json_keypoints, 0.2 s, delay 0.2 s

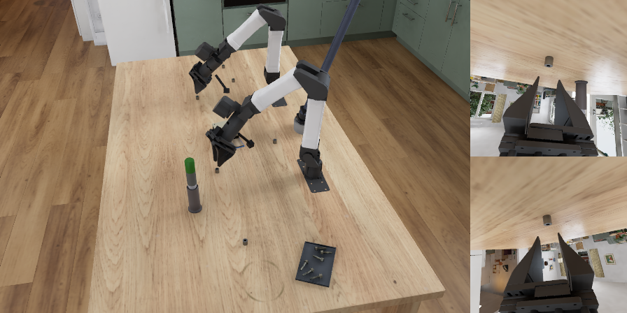R 417 -351 48, 65 -28 -71, 38 93 -1, 33. L 397 217 52, 67 20 -72, -26 96 3, 34. Camera 509 1535 1064, -11 -79 -60, -99 16 -4
{"right": {"points": [339.0, -317.6, 132.9, 407.1, -375.6, 48.6, 427.4, -326.1, 47.9]}, "left": {"points": [317.4, 193.1, 137.6, 390.4, 243.4, 52.4, 404.5, 191.4, 50.8]}}

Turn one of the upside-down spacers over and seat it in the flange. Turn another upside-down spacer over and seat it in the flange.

{"right": {"points": [339.2, -317.7, 131.1, 407.4, -375.7, 46.8, 427.6, -326.2, 46.1]}, "left": {"points": [317.0, 191.7, 128.3, 390.9, 242.1, 44.0, 405.2, 190.2, 42.6]}}
